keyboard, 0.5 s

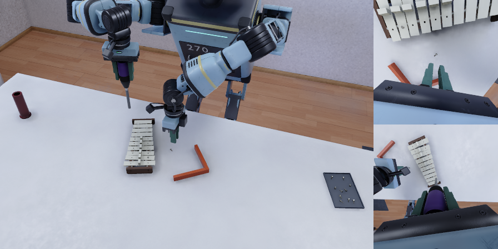R -214 672 1004, 0 100 0, -100 0 7, 38. L -45 895 930, 0 100 0, 33 0 95, 14. Base. Camera 965, 0 67 75, 100 0 0

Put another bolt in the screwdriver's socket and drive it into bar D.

R> x36 L> a6 f31 s3 e22 x6
